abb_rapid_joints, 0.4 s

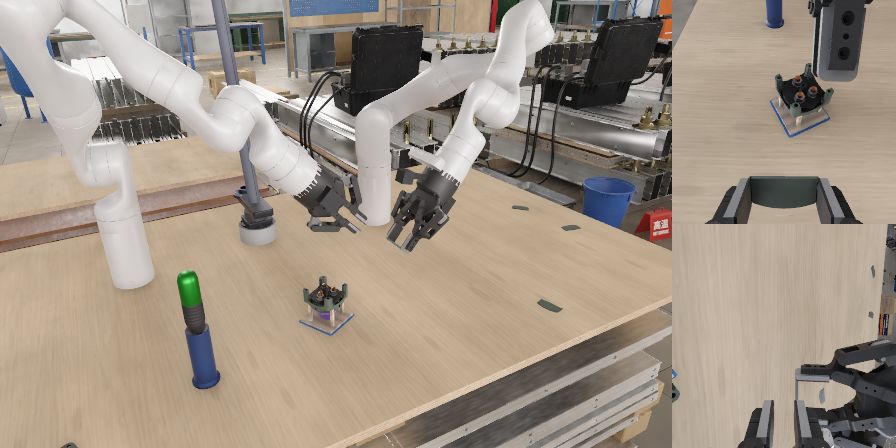R joints -9 41 -57 108 -8 21 155, 422 72 204, -1 69 -73, 0 73 69, 14. L joints -49 59 -77 113 29 39 55, 451 166 157, 1 -64 -77, -100 -2 1, 45. Camera 1184 -330 605, -82 39 -43, 45 89 -3
T_ROB_R: MoveAbsJ [-9.2,41.2,-56.6,107.8,-7.9,21.0,155.2], vmax, fine, tool0;
T_ROB_R: g_MoveTo 14.3;
T_ROB_L: MoveAbsJ [-48.8,58.7,-77.0,113.3,29.3,38.6,55.2], vmax, fine, tool0;
T_ROB_L: g_MoveTo 45.1;

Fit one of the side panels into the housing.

T_ROB_R: MoveAbsJ [-8.3,43.8,-57.1,108.3,-5.8,17.5,154.2], vmax, fine, tool0;
T_ROB_R: g_MoveTo 13.7;
T_ROB_L: MoveAbsJ [-50.4,60.3,-80.0,117.8,28.2,34.0,55.4], vmax, fine, tool0;
T_ROB_L: g_MoveTo 35.5;
